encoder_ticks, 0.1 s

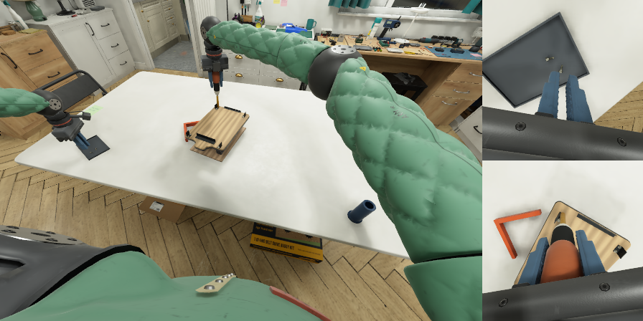R joints 93 -12 -92 47 -86 87 29, 890 334 213, 2 4 -100, 51 -86 -2, 34. L joints 13 105 -44 98 102 -59 -70, 506 833 55, -1 0 -100, -92 -39 0, 11. Torso joints 610. Camera 136 28 605, 63 15 -76, 24 -97 0
3108,1911,999,2588,1071,3038,2377,34,2198,3247,1552,3166,3213,1378,1256,11,610

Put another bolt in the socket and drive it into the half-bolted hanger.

3112,1909,1000,2585,1073,3041,2383,0,2198,3246,1553,3164,3213,1377,1255,11,609
